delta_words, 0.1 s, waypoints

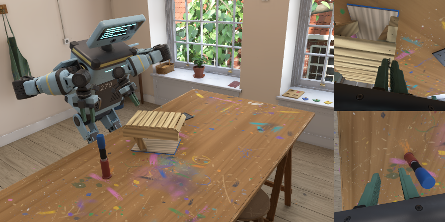R -409 591 1290, 0 100 0, 97 1 -25, 35. L -211 650 1606, 46 87 -20, 38 1 93, 6. Base. Camera 868, -2 40 92, 100 6 0

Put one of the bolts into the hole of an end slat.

R right 1 up 3 away 1 tipaway 0 L down 8 near 2 cw 1 tipright 2 close 6 B500500500
